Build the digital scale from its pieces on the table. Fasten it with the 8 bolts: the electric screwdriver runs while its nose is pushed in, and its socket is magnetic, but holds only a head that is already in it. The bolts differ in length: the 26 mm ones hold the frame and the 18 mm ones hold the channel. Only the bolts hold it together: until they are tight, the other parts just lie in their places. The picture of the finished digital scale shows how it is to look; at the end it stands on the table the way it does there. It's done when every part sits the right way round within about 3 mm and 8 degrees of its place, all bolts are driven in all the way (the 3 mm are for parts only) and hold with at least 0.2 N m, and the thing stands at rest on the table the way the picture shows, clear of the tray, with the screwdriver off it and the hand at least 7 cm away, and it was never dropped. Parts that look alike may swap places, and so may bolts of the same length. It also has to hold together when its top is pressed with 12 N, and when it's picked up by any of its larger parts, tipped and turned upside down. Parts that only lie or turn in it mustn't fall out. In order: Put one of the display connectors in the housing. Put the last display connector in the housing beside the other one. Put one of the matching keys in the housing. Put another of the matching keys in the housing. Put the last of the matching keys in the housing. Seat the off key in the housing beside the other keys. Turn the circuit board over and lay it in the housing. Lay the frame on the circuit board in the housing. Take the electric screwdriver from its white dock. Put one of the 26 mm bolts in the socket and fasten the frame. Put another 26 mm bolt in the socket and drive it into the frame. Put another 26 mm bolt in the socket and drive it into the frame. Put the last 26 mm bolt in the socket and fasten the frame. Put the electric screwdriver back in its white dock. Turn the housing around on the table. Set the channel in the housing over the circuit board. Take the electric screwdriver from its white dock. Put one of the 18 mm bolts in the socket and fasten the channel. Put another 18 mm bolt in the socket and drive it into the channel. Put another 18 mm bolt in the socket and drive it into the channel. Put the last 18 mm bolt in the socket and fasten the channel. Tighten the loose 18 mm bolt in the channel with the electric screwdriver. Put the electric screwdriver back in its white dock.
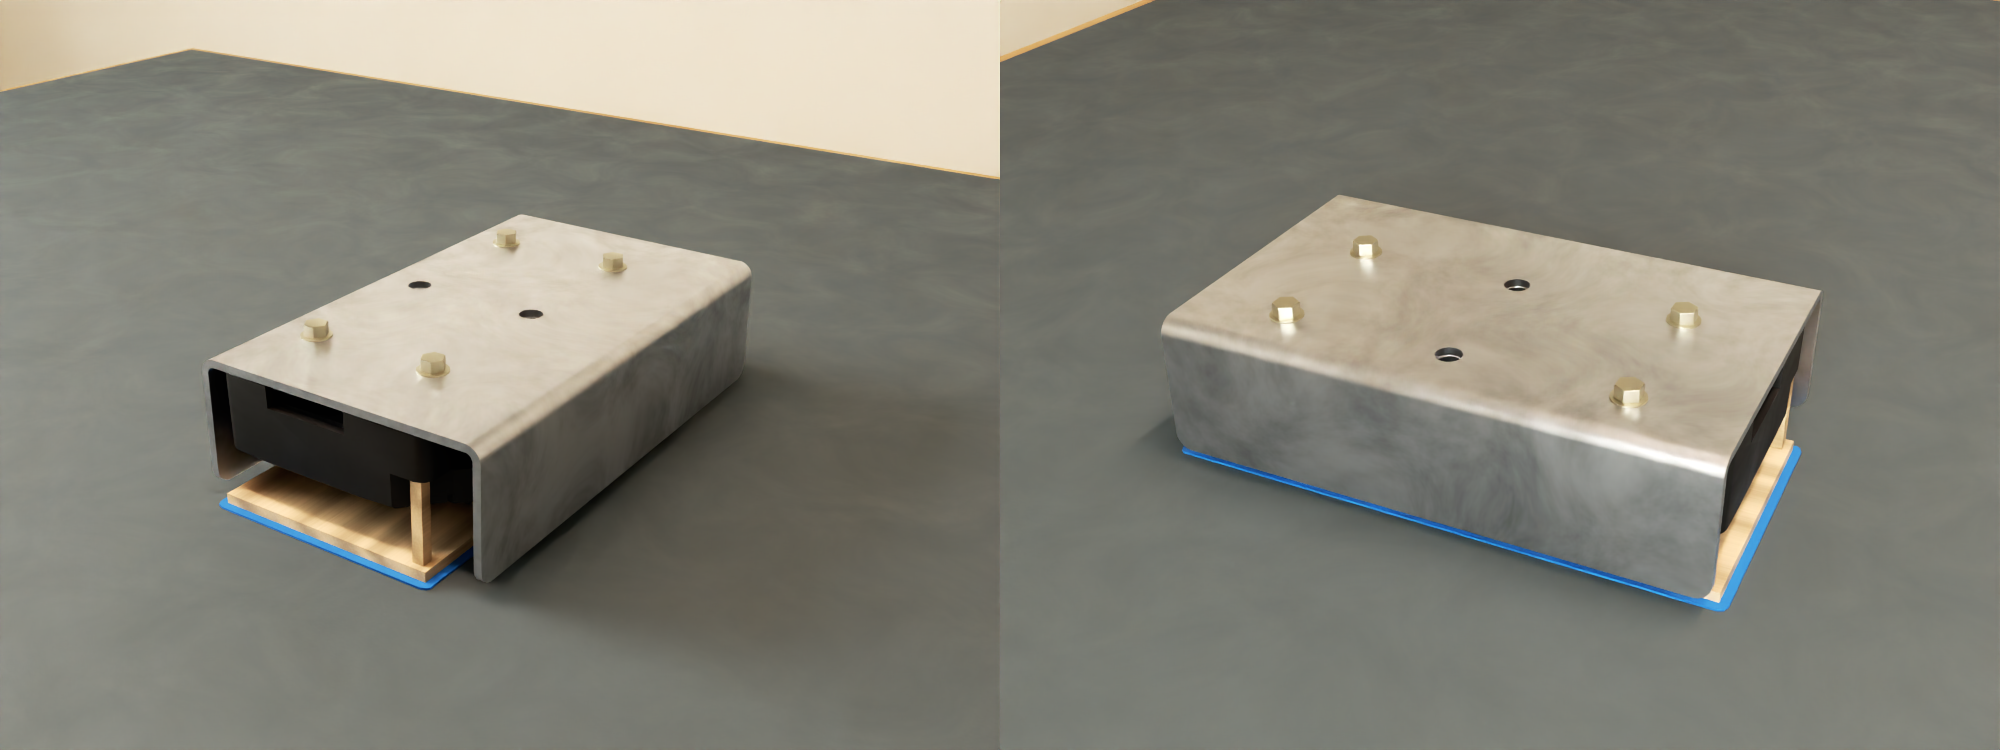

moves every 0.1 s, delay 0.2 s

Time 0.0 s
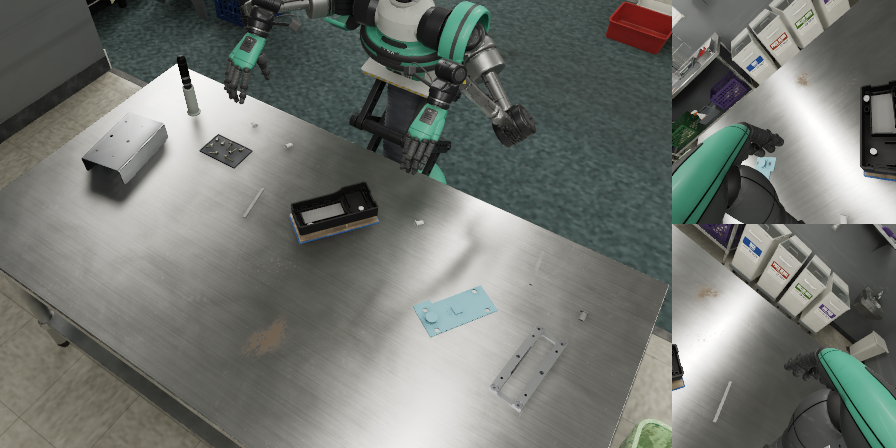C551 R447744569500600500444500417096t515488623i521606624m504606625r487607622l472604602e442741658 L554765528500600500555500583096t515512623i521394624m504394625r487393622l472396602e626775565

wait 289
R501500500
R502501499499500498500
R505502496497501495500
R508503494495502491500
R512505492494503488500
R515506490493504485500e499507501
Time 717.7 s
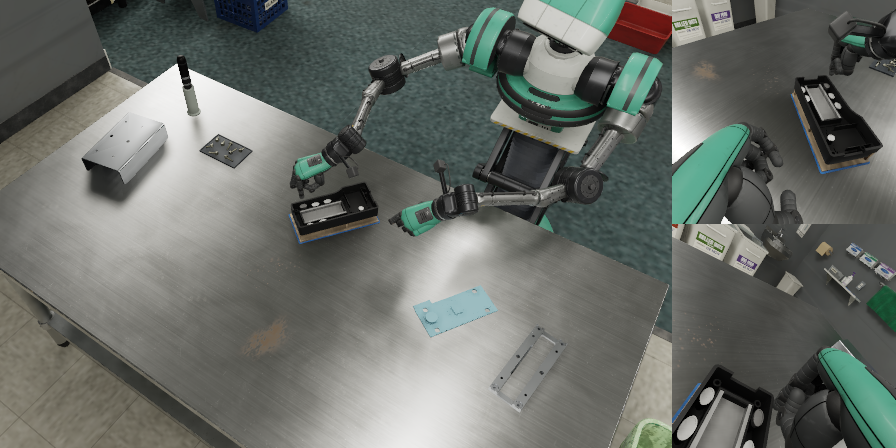C551 R477811534476597494406475477000t521544580i517548624m506543574r490540566l478539560e541775623 L549806510488579560591485538016t517475607i517431608m506457574r491460566l478461560e658779512

R490502496506498509500
R493508499
R498511500501500502500
R501508501
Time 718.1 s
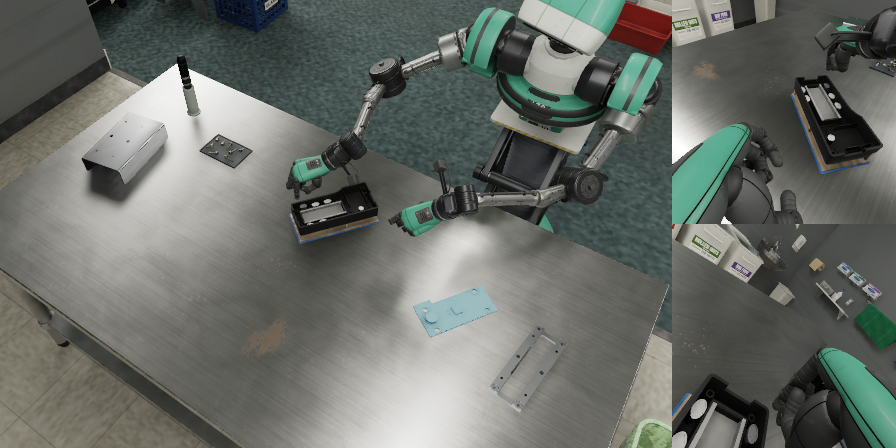C551 R473811532465594501410466472000t521544580i517548624m506543574r490540566l478539560e542776619 L550806510488579560591485538016t517475607i517431608m506457574r491460566l478461560e658779512

hold
hold
hold
hold
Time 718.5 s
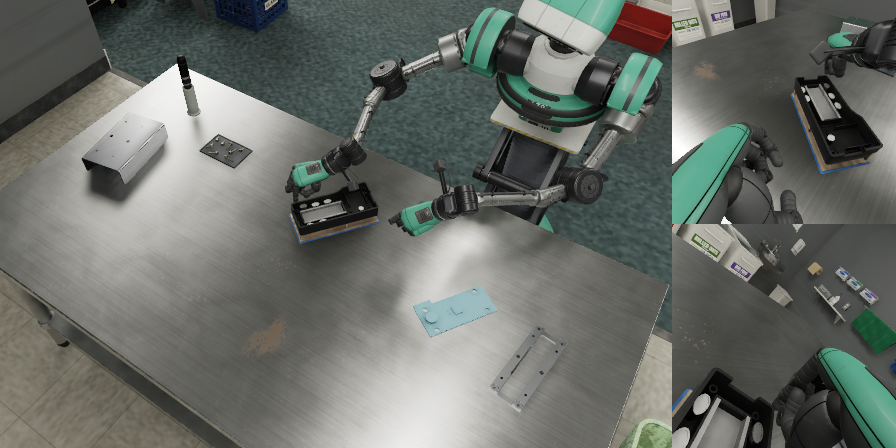C551 R473814532464593501410466473000t521544580i517548624m506543574r490540566l478539560e542777619 L550806510488579560591485538016t517475607i517431608m506457574r491460566l478461560e658779512

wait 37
R500504500
R499510500
R499514500499500500500
R501513499
R502509500e500500501
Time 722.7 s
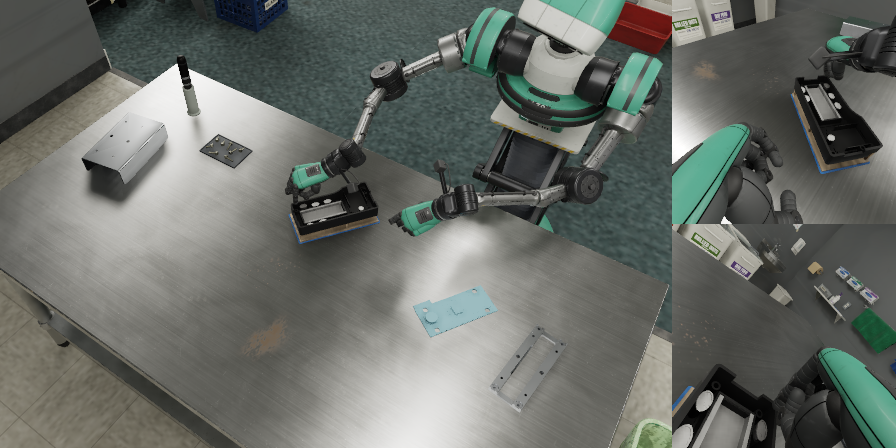C551 R473817532464593500410466473000t521544580i517548624m506543574r490540566l478539560e543778619 L550806510488579560591485538016t517475607i517431608m506457574r491460566l478461560e658779512

R502505500
R502501501
R504501502
R503499502
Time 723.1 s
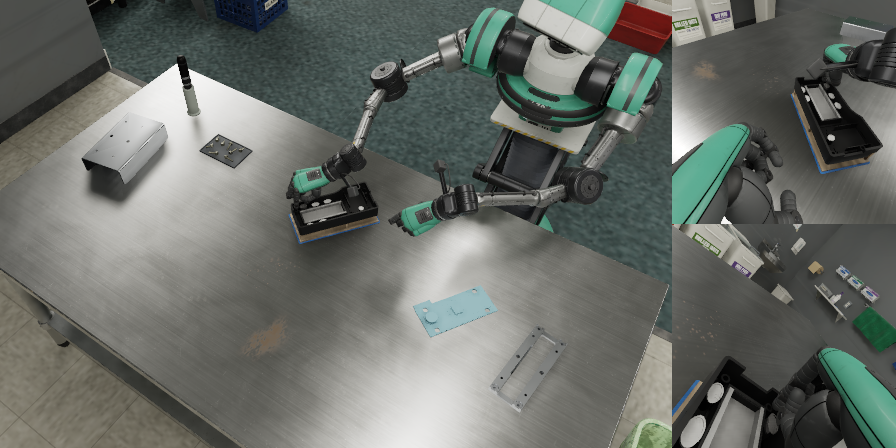C551 R474820532464593500410465473000t521544580i517548624m506543574r490540566l478539560e543778619 L550806510488579560591485538016t517475607i517431608m506457574r491460566l478461560e658779512

R503499501
hold
R501499500
R499498500
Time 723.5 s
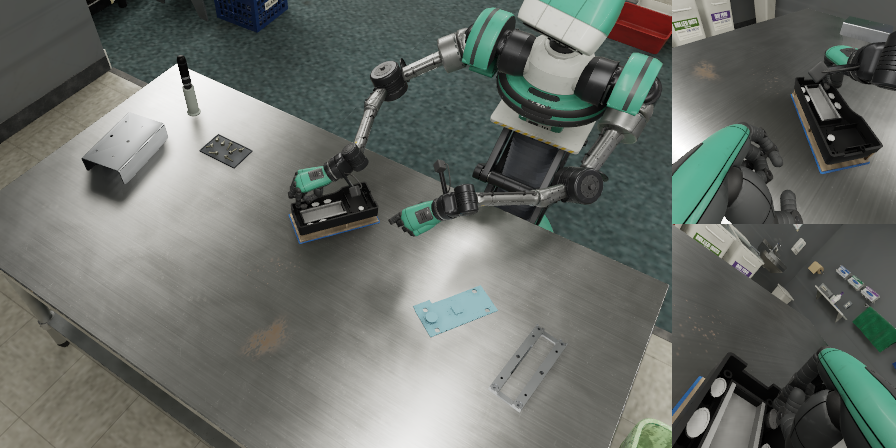C551 R475820532464593500410465473000t521544580i517548625m506543574r490540566l478539560e543778620 L550806510488579560591485538016t517475607i517431608m506457574r491460566l478461560e658779512

R498497500
R498491500
R499482500
R499477500
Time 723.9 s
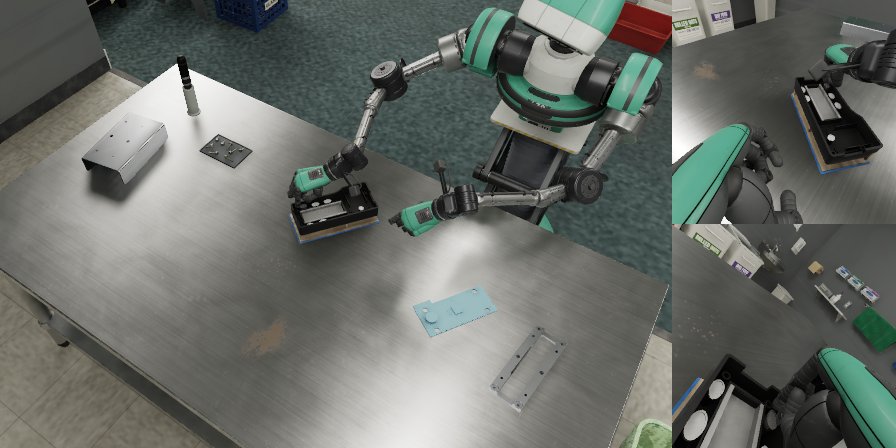C551 R474818532464593500410465473000t521544580i517548625m506543574r490540566l478539560e542778620 L549806510488579560591485538016t517475607i517431608m506457574r491460566l478461560e658779512

R500476500
R501482500
R500492500
hold
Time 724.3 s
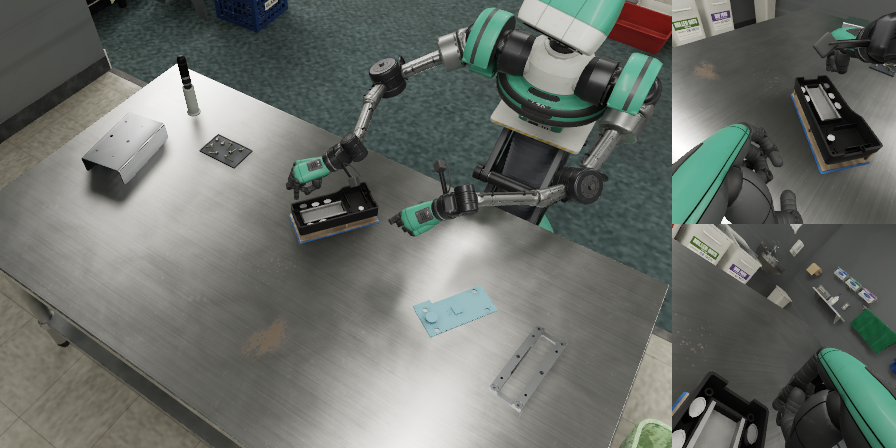C551 R474809532464593500410465473000t521544580i517548625m506543574r490540566l478539560e541775621 L550806510488579560591485538016t517475607i517431608m506457574r491460566l478461560e658779512

hold
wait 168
R502500500
R506505501
R509511503
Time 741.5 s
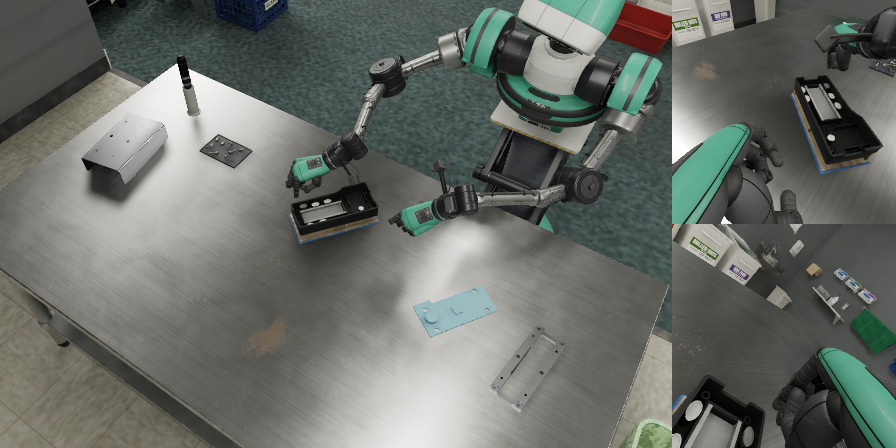C551 R474809532464593500410465473000t521544580i517548625m506543574r490540566l478539560e541775621 L550806510488579560591485538016t517475607i517431608m506457574r491460566l478461560e658779512

R509514503
R507514502
R505513501
R503511500
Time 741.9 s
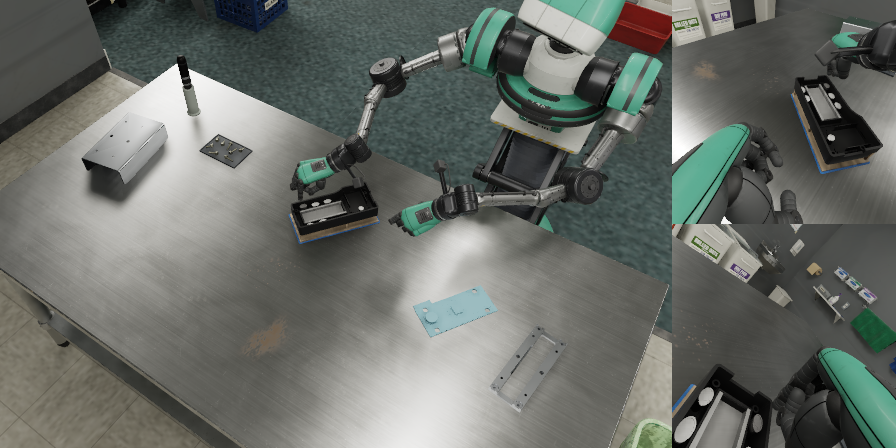C551 R478814533464593500410465473000t521544580i517548625m506543574r490540566l478539560e542777623 L550806510488579560591485538016t517475607i517431608m506457574r491460566l478461560e658779512

R501507500
hold
hold
hold
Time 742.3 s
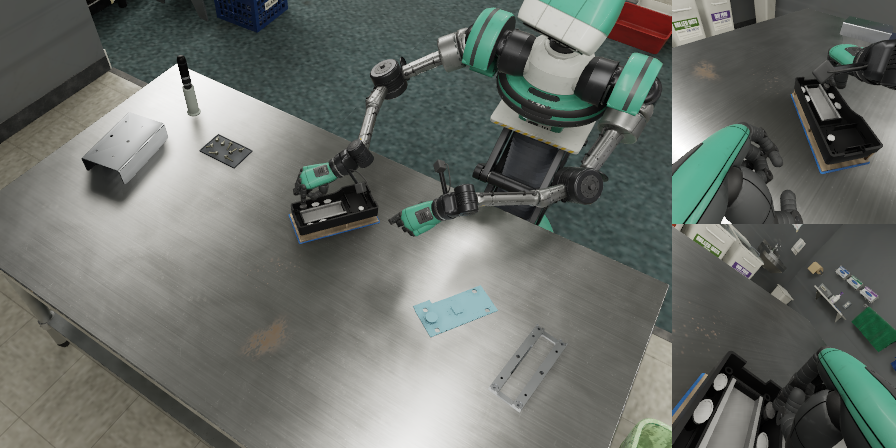C551 R478818533464593500410466473000t521544580i517548625m506543574r490540566l478539560e543778623 L549806510488579560591485538016t517475607i517431608m506457574r491460566l478461560e658779512

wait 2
R500500500
R500501500
R500503500
R499503500
R499503500
R500503500
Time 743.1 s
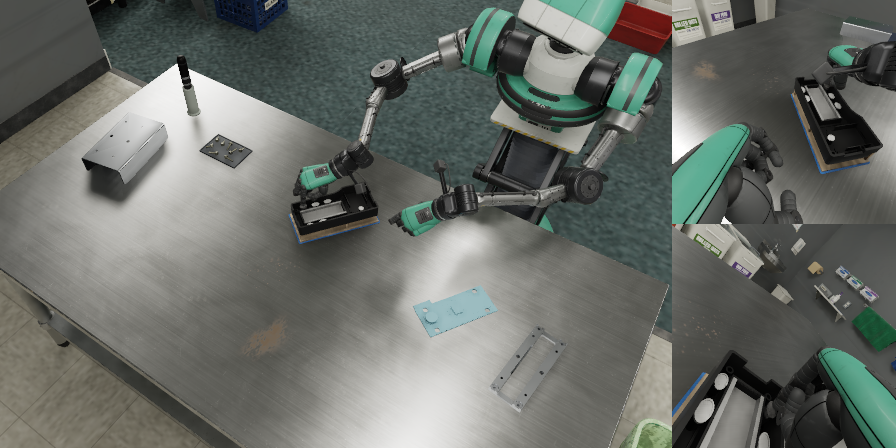C551 R478819533464593500410466473000t521544580i517548625m506543574r490540566l478539560e543779622 L550806510488579560591485538016t517475607i517431608m506457574r491460566l478461560e658779512

hold
hold
hold
hold
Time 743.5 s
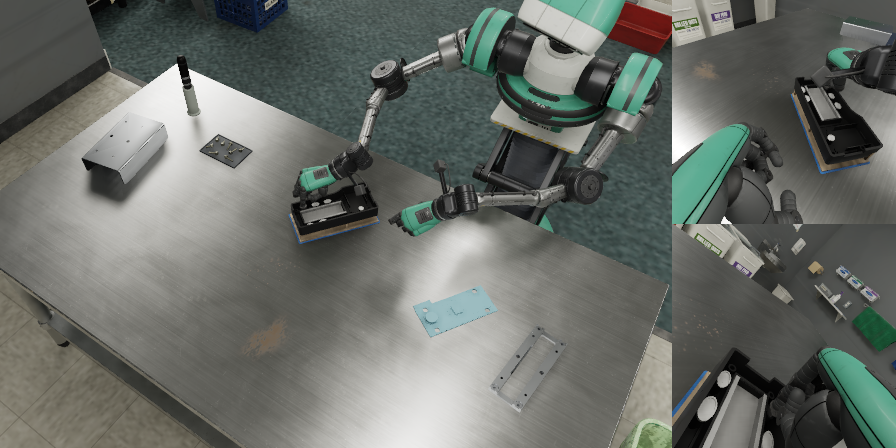C551 R478820533464593500410465473000t521544580i517548625m506543574r490540566l478539560e543779622 L550806510488579560591485538016t517475607i517431608m506457574r491460566l478461560e658779512

hold
Ri500499500
hold
R501500501
R501501501
R501501501i500501500
R501501502
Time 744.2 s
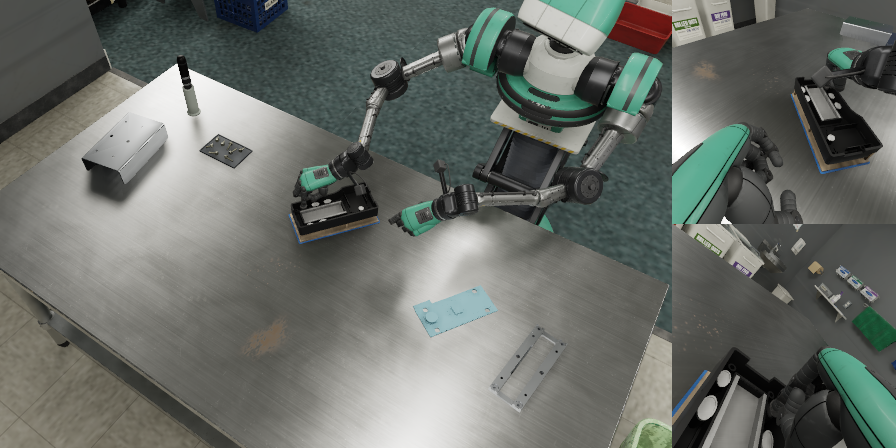C551 R478820533464593500410465473000t521544580i517547624m506543574r490540566l478539560e543779622 L550806510488579560591485538016t517475607i517431608m506457574r491460566l478461560e658779512

hold
R501501501i500502501
hold
R499501500i499502501
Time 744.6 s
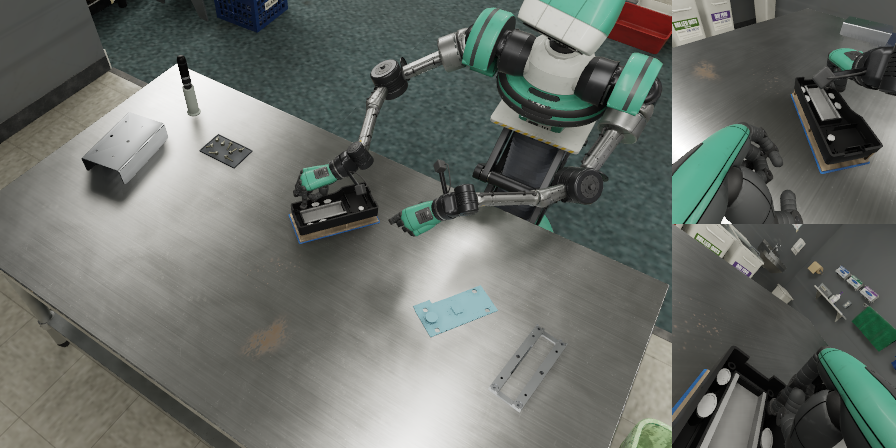C551 R479820534464593500410465473000t521544580i517547624m506543574r490540566l478539560e543779623 L550806510488579560591485538016t517475607i517431608m506457574r491460566l478461560e658779512

hold
R498501499
Ri499500500
R498501500i500499500
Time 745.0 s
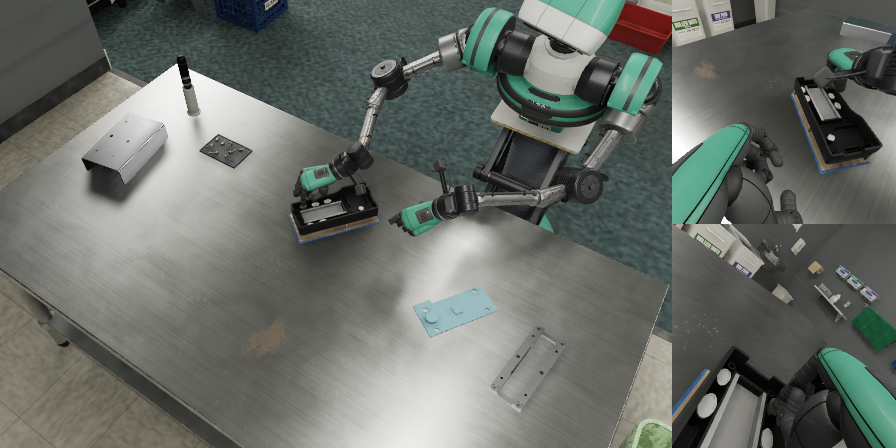C551 R478820534464593500410465473000t521544580i517548624m506543574r490540566l478539560e543779623 L550806510488579560591485538016t517475607i517431608m506457574r491460566l478461560e658779512

R497501500
R498501499i500501500
Ri499503501
R501501499
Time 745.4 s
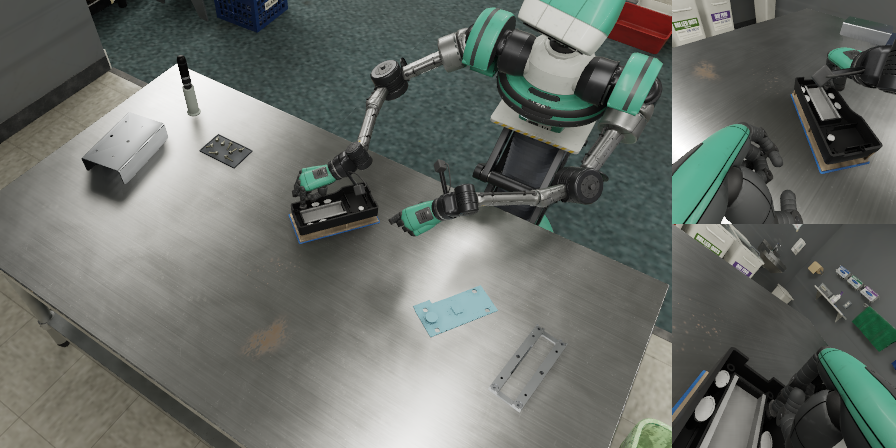C551 R478820533464593500410465473000t521544580i518546624m506543574r490540566l478539560e543779622 L550806510488579560591485538016t517475607i517431608m506457574r491460566l478461560e658779512

R501501498
R501500498
R502500499
R502500500
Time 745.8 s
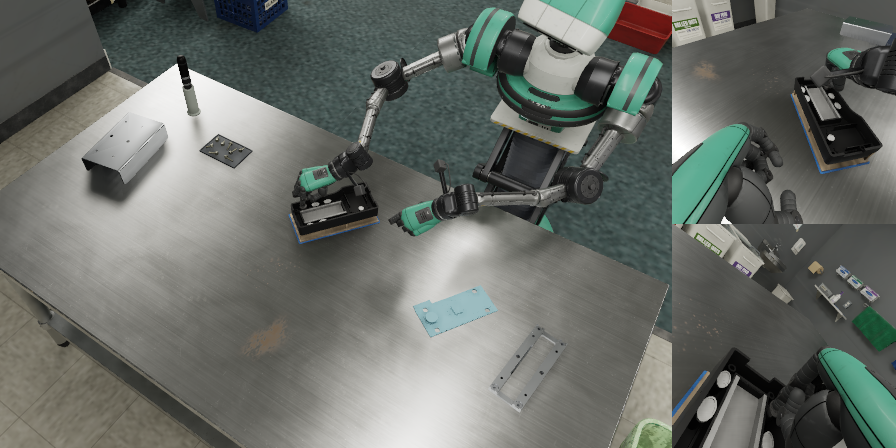C551 R478820533464593500410466473000t521544580i517548625m506543574r490540566l478539560e543779622 L550806510488579560591485538016t517475607i517431608m506457574r491460566l478461560e658779512

hold
R500500501
R499501501
R499501501i500499500
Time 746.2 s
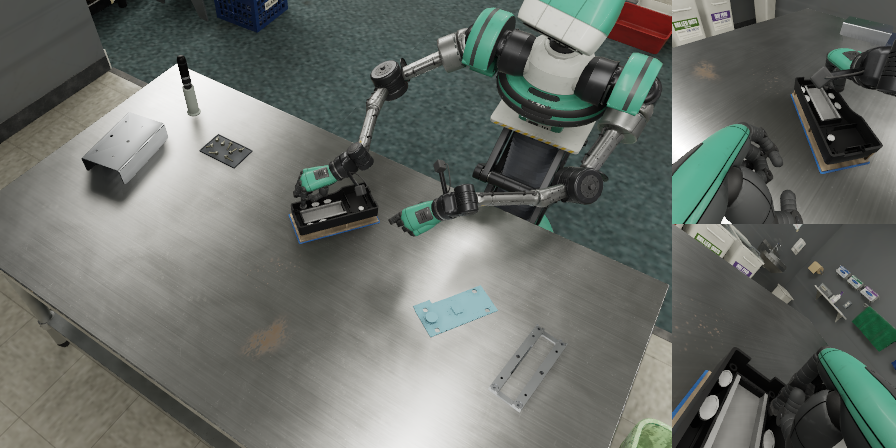C551 R479820533464593500410465473000t521544580i517549625m506543574r490540566l478539560e543779622 L550806510488579560591485538016t517475607i517431608m506457574r491460566l478461560e658779512

hold
Ri500499500
Ri500498499
hold
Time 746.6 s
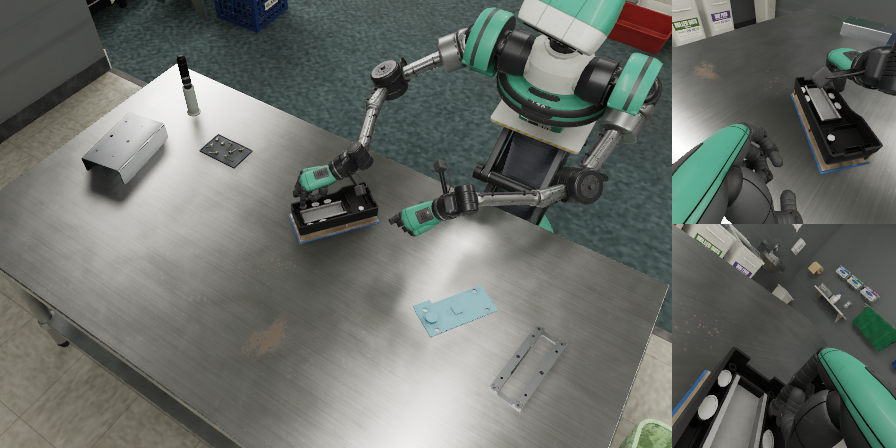C551 R478820533464593500410465473000t521544580i517549625m506543574r490540566l478539560e543779622 L550806510488579560591485538016t517475607i517431608m506457574r491460566l478461560e658779512

hold
hold
hold
hold
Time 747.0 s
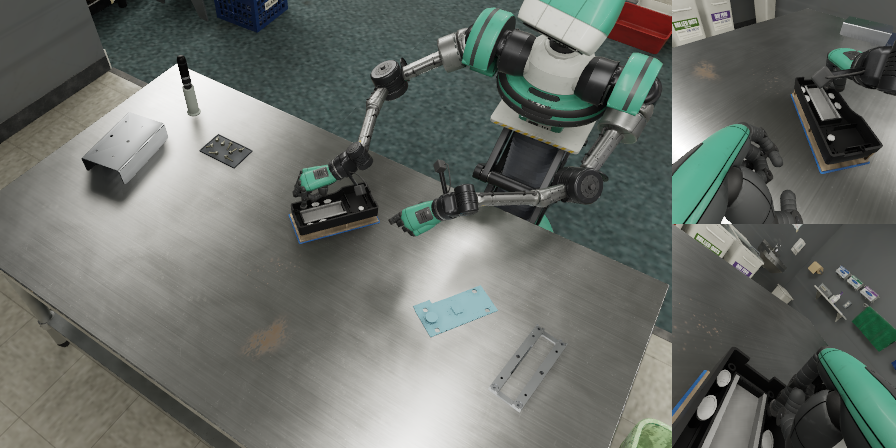C551 R478820533464593500410465473000t521544580i517546624m506543574r490540566l478539560e543779622 L550806510488579560591485538016t517475607i517431608m506457574r491460566l478461560e658779512

Re532550486
hold
Ri500501500
Ri499503501
R498502502i499504502
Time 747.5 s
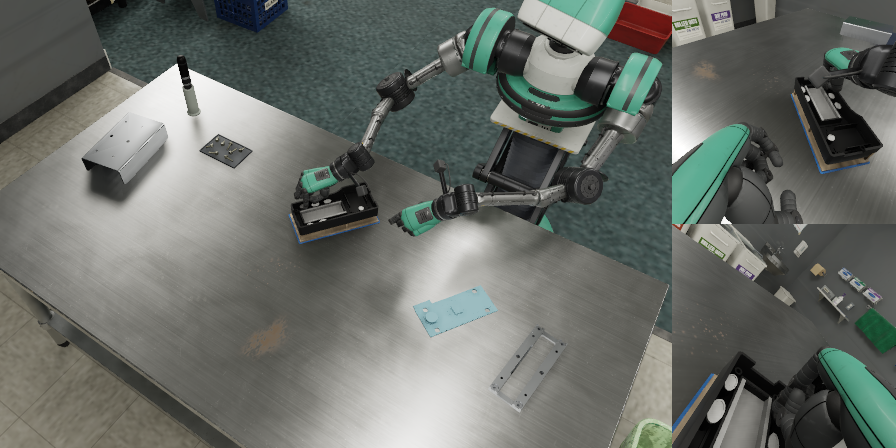C551 R479820532465594499410466473000t521543580i518544623m506543574r490540566l478539560e551791619 L550806510488579560591485538016t517475607i517431608m506457574r491460566l478461560e658779512

Ri499505502
hold
Ri500503501
hold
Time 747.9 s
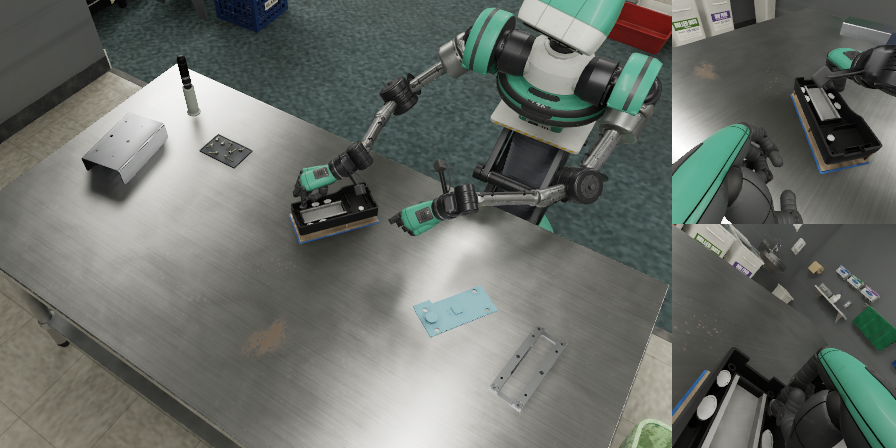C551 R478820533464593500410466473000t521544580i517547624m506543574r490540566l478539560e551792619 L550806510488579560591485538016t517475607i517431608m506457574r491460566l478461560e658779512

hold
Ri499502501
hold
Ri499501500
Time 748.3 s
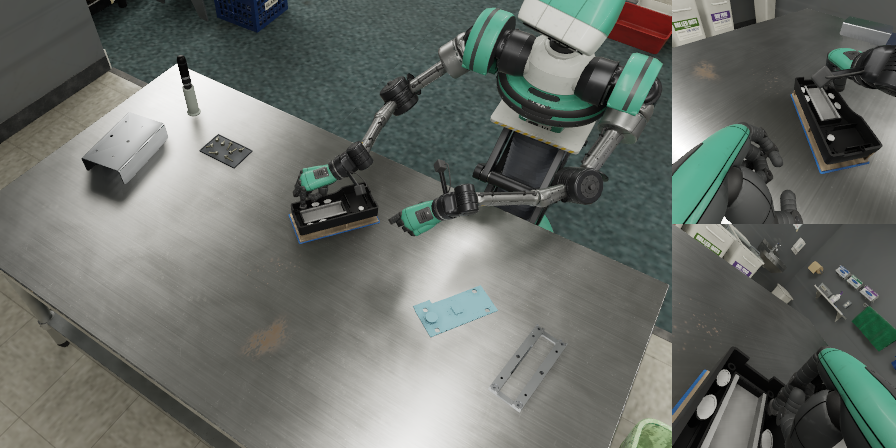C551 R478820534464593500410465473000t521544580i518548624m506543574r490540566l478539560e551792619 L550806510488579560591485538016t517475607i517431608m506457574r491460566l478461560e658779512

hold
hold
Ri499503501
hold
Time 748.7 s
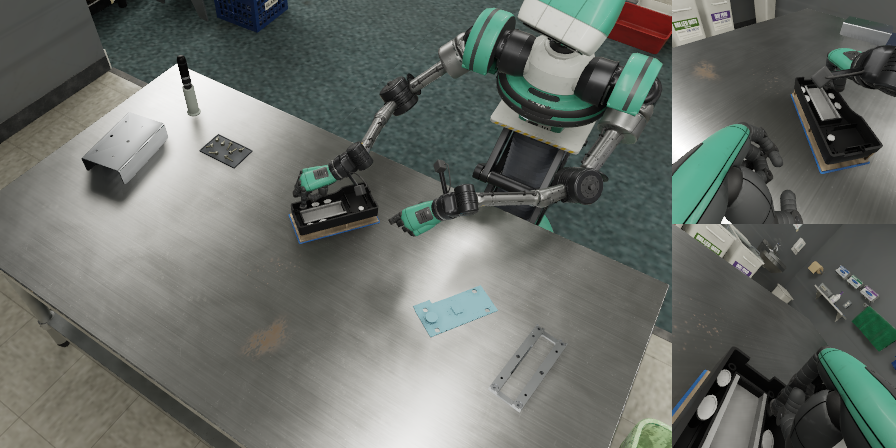C551 R478820533464593500410465473000t521544580i517547624m506543574r490540566l478539560e551792619 L550806510488579560591485538016t517475607i517431608m506457574r491460566l478461560e658779512

hold
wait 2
Ri500501500
hold
Ri499500500
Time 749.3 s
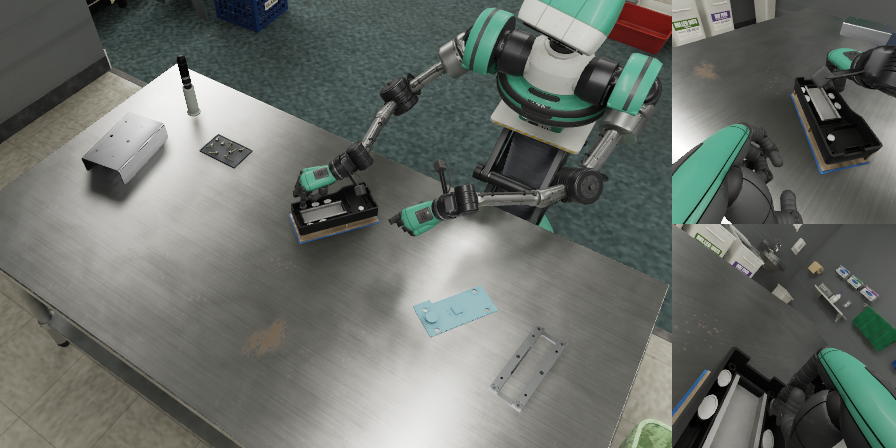C551 R478820533464593500410465473000t521544580i517549625m506543574r490540566l478539560e551792619 L550806510488579560591485538016t517475607i517431608m506457574r491460566l478461560e658779512

Ri499503501
Ri499502501
Ri500499500
Ri500498499
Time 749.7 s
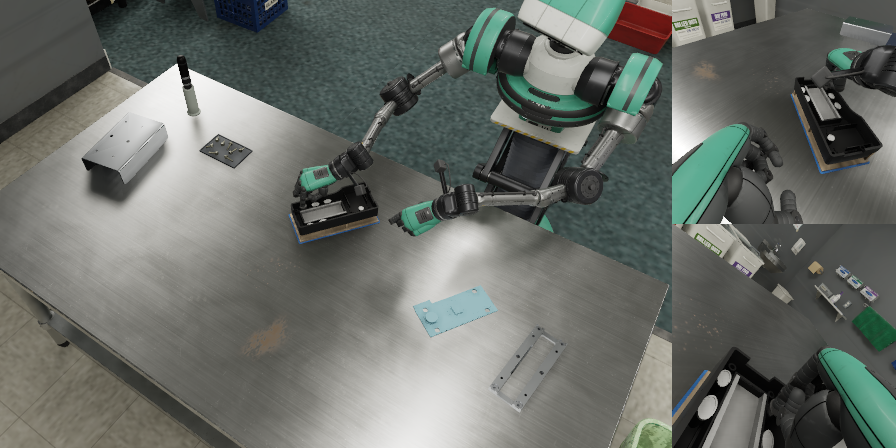C551 R478820533464593500410465473000t521544580i517550625m506543574r490540566l478539560e551792619 L550806510488579560591485538016t517475607i517431608m506457574r491460566l478461560e658779512

hold
hold
hold
Ri500501500
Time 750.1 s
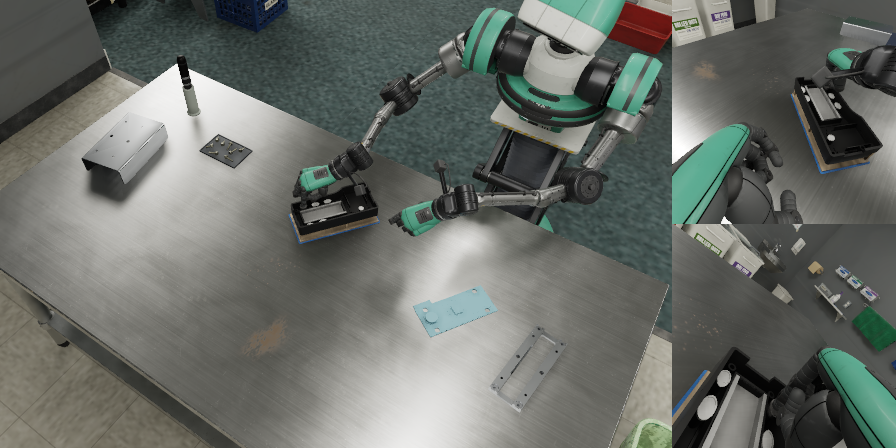C551 R478820533464593500410465473000t521544580i517547624m506543574r490540566l478539560e551791619 L550806510488579560591485538016t517475607i517431608m506457574r491460566l478461560e658779512

hold
hold
hold
hold
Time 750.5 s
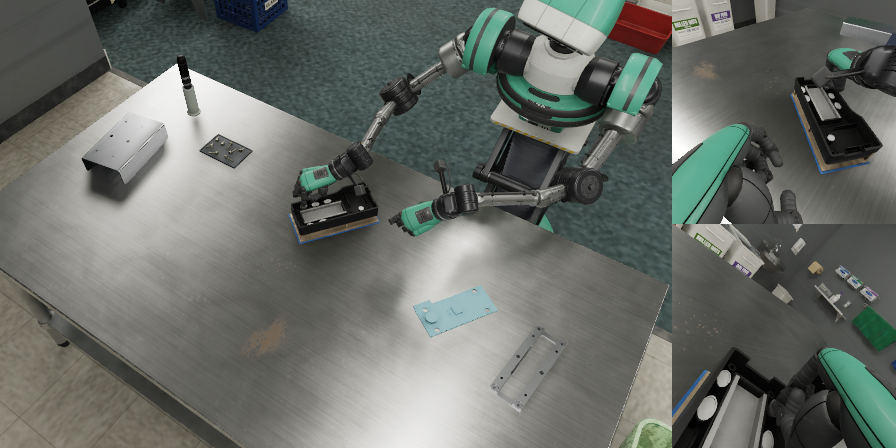C551 R478820533464593500410465473000t521544580i518546624m506543574r490540566l478539560e551791619 L550806510488579560591485538016t517475607i517431608m506457574r491460566l478461560e658779512

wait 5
Ri499502501
R500499500
R500496498i499504501
R500494495
R501496491i500501500
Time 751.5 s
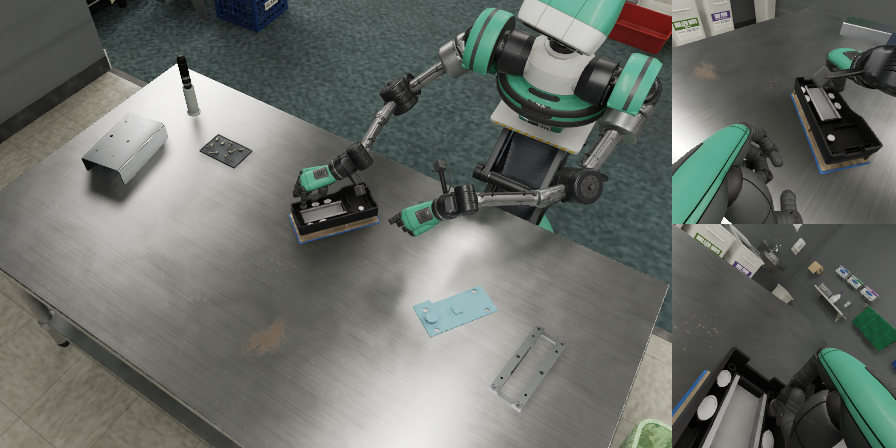C551 R478820533464593500410466473000t521544580i517548624m506543574r490540566l478539560e551791619 L550806510488579560591485538016t517475607i517431608m506457574r491460566l478461560e658779512

R502500490
R501504493
R500506497i500502501
Ri500502501
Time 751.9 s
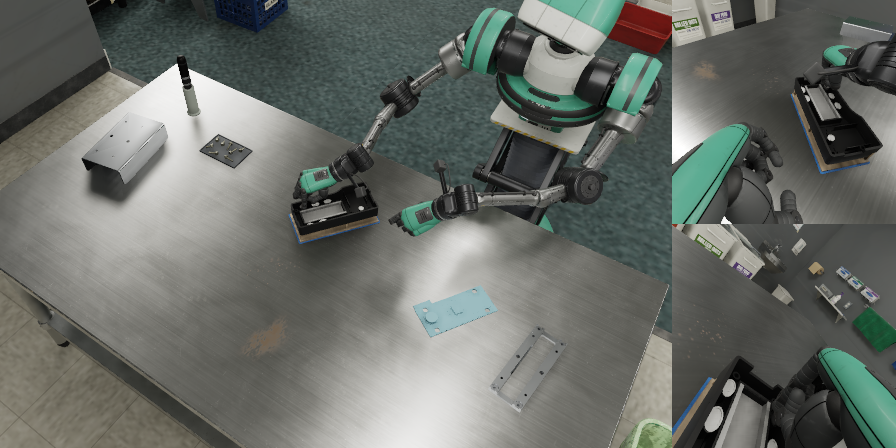C551 R479819530464593500410466473000t521544580i518546624m506543574r490540566l478539560e551792615 L550806510488579560591485538016t517475607i517431608m506457574r491460566l478461560e658779512

hold
R500499501
hold
hold
hold
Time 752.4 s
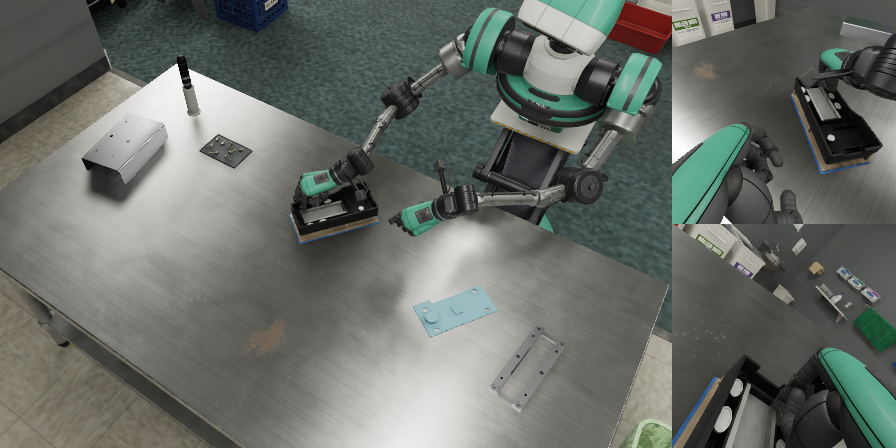C551 R479821529464593500410465473000t521544580i518548625m506543574r490540566l478539560e552792615 L550806510488579560591485538016t517475607i517431608m506457574r491460566l478461560e658779512

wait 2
R500499501
R500499502
R500499503
hold
R500500502
R500500502
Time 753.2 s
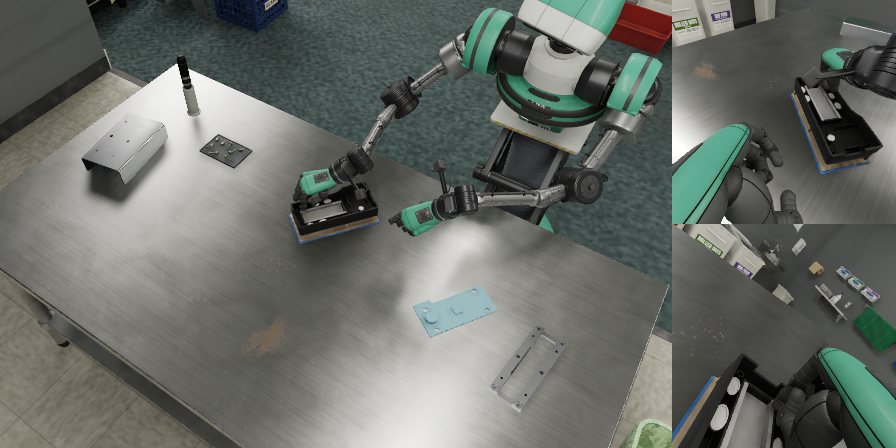C551 R478820530464593500410465473000t521544580i518548625m506543574r490540566l478539560e551792616 L550806510488579560591485538016t517475607i517431608m506457574r491460566l478461560e658779512

R500500502
R500500502i499500500
hold
hold
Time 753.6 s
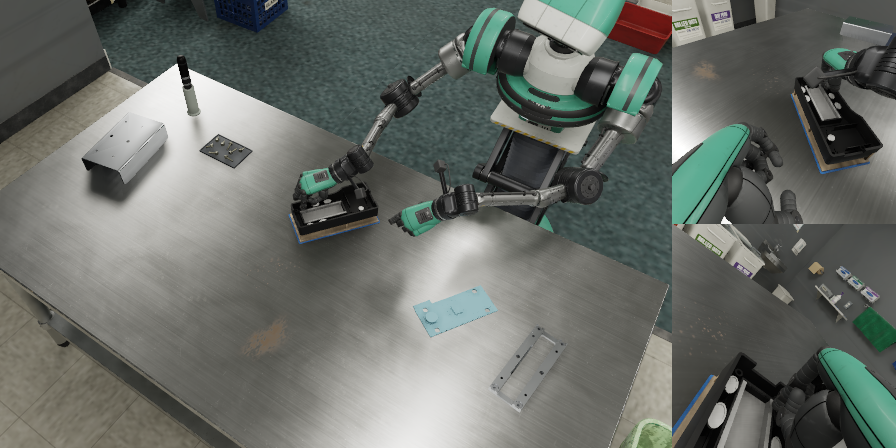C551 R478820531464593500410465473000t521544580i517548625m506543574r490540566l478539560e551792616 L550806510488579560591485538016t517475607i517431608m506457574r491460566l478461560e658779512

hold
hold
hold
hold
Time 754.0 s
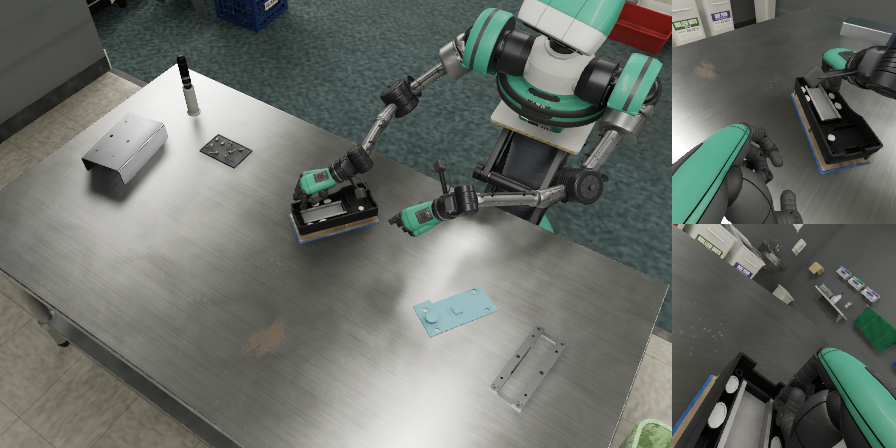C551 R478820531464593500410465473000t521544580i517548625m506543574r490540566l478539560e551792616 L550806510488579560591485538016t517475607i517431608m506457574r491460566l478461560e658779512

R500500500
hold
R501500499
R501499498
R501496498
R500492500
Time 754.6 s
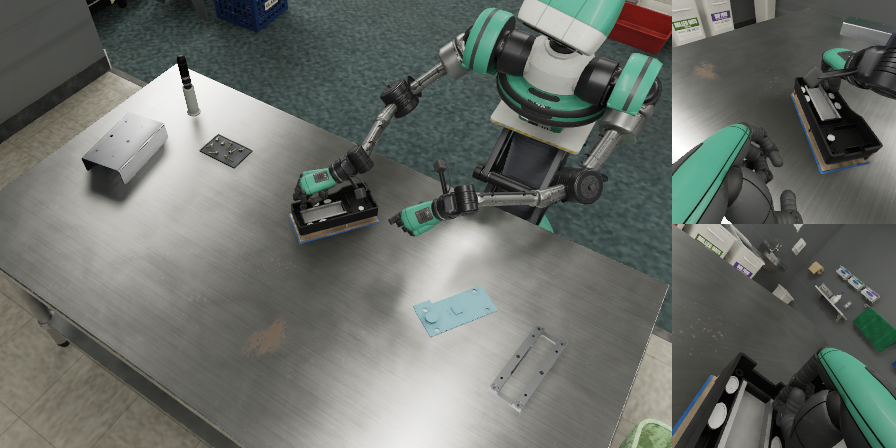C551 R479820530464593500410466473000t521544580i517548625m506543574r490540566l478539560e552792616 L549806510488579560591485538016t517475607i517431608m506457574r491460566l478461560e658779512

R499487503
R498483506
R498481507
R498482507
